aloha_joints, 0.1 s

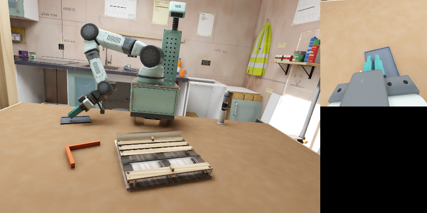R joints 105 73 25 139 -2 -74 -34, 113 -427 799, 25 -72 -65, -95 -33 0, 11. Camera 1062 -43 1160, -96 8 -27, 5 99 11
[1.840, 1.268, 0.444, 2.432, -0.041, -1.285, -0.602, 0.11]

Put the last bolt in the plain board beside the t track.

[1.838, 1.299, 0.431, 2.415, -0.065, -1.298, -0.596, 0.11]
